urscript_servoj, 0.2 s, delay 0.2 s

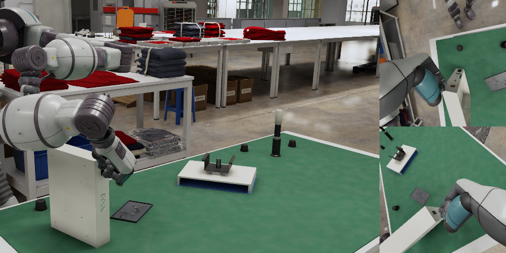R joints 80 36 -35 55 79 -102 5, 794 -354 236, -64 34 -69, 77 35 -54, 0, tips 29 55 100, 26 60 154, 8 55 93. L joints 103 3 -87 108 72 -82 -73, 533 -274 287, 71 -17 -68, 70 22 68, 0, tips 29 -54 100, 26 -60 154, 8 -54 93. Torso joints 500. Base. Camera 1431 -1436 715, -33 91 -26, 94 35 3
servoj([1.3959, 0.6365, -0.6160, 0.9613, 1.3801, -1.7775, 0.0845]) # right
rq_move(255) # right
set_thumb([0.029, 0.055, 0.100]) # right
set_index([0.026, 0.060, 0.154]) # right
set_middle([0.008, 0.055, 0.093]) # right
servoj([1.7997, 0.0606, -1.5179, 1.8801, 1.2552, -1.4247, -1.2703]) # left
rq_move(255) # left
set_thumb([0.029, -0.054, 0.100]) # left
set_index([0.026, -0.060, 0.154]) # left
set_middle([0.008, -0.054, 0.093]) # left
set_torso([0.500])
set_base([0.000, 0.000, 0.0000])

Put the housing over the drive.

servoj([1.3954, 0.6370, -0.6154, 0.9623, 1.3806, -1.7774, 0.0852]) # right
set_index([0.026, 0.059, 0.154]) # right
servoj([1.7636, 0.0399, -1.5658, 1.8328, 1.2255, -1.3920, -1.3500]) # left
set_thumb([0.029, -0.055, 0.100]) # left
